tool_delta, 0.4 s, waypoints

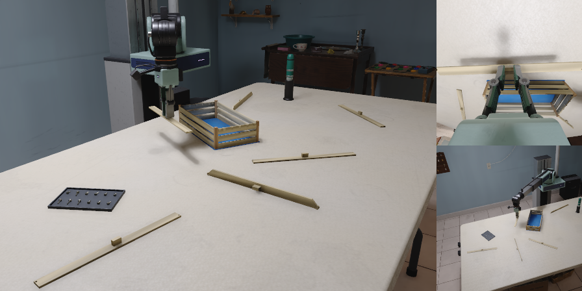R -155 335 1202, 0 100 -1, -47 0 88, 17. Base. Camera 449, 0 35 94, 100 1 0

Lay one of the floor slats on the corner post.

R379550479499500503492
